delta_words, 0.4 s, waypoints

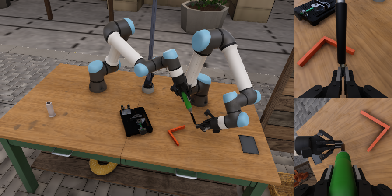R 260 773 1059, 40 87 -29, -71 50 50, 33. L 360 940 988, -63 63 45, 58 0 81, 4. Camera 1048, 2 60 80, 100 -3 0

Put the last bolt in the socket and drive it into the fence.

R down 1 tipnear 2 ccw 4 tipleft 1 close 9 L left 4 up 7 away 3 tipaway 0 close 4
